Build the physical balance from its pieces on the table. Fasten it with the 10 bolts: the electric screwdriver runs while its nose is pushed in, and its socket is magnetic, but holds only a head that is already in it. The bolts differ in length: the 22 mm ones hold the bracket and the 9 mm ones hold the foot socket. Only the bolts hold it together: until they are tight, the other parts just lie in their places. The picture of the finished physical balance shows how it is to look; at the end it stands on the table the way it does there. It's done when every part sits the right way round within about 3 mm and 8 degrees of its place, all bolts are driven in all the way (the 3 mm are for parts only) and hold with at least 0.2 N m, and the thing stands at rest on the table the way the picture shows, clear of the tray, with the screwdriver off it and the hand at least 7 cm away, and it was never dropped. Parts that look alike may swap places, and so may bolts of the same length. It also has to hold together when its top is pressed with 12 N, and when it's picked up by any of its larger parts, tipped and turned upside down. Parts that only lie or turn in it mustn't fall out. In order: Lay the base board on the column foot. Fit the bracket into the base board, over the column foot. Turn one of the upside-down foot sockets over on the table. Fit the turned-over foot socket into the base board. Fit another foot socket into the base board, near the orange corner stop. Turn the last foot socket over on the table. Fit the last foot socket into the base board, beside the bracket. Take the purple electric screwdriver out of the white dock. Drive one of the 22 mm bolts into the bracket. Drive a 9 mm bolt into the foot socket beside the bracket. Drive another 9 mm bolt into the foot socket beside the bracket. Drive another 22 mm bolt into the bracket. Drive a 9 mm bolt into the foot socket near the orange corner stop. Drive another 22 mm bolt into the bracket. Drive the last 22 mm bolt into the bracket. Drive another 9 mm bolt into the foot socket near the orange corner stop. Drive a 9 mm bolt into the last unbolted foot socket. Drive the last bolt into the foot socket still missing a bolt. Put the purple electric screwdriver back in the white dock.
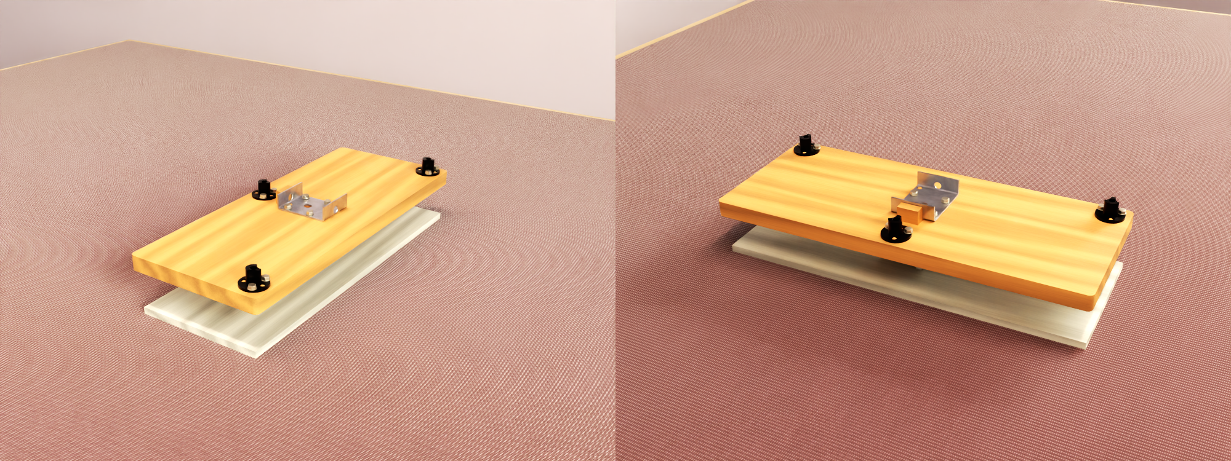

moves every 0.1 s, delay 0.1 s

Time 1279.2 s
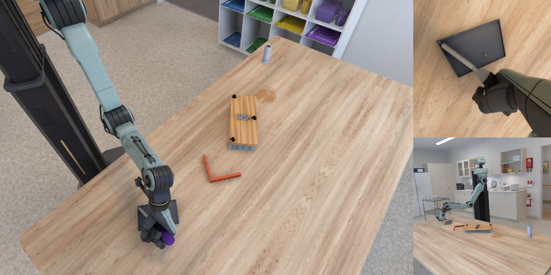C551 R448723313443540428555584504000t544576623i527549578m507548577r487545571e417682419

R497492504488507511500m500508495
R497493504489507511500
R497493505489507512500
R498493506489507512500
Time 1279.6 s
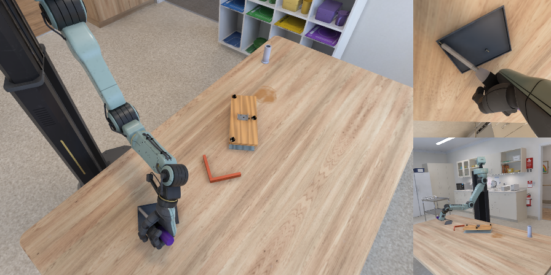C551 R446718314430518431539591484000t544576623i527549578m507548577r487545571e422681420

R498493506489507511500
R499493507489507511500
R499494507489507511500
R500494506490507511500m499508495r500502497
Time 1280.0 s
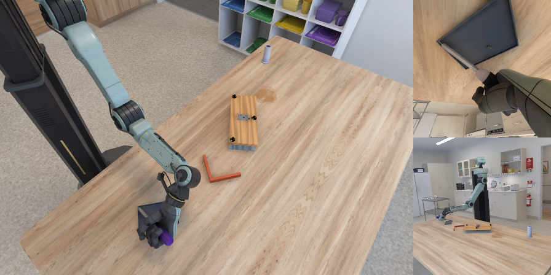C551 R445714316421493439520592465000t544576623i527549578m507548577r487545571e428677419

R500494506490506510500
R501494507491506509500
R499494506494503506500
R498495505
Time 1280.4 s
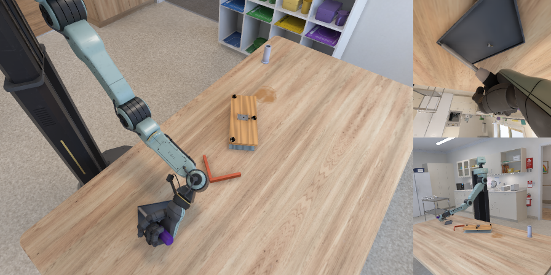C551 R445710318418474449502587451000t544576623i527549578m507548577r487545571e435670416

hold
R500499501m500508495
R501501498505497498500
R502503496508494494500
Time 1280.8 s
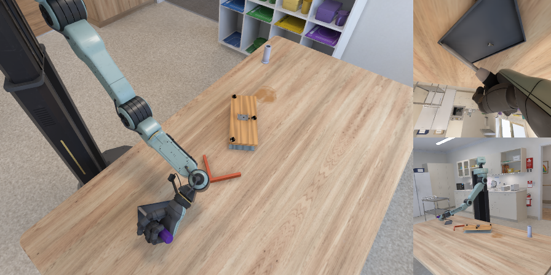C551 R445709319418473449503587450000t544576623i527549578m507548577r487545571e434671417

R502504495510493490500
R501504495511492489500
R501505494511492489500
R501507495511492488500
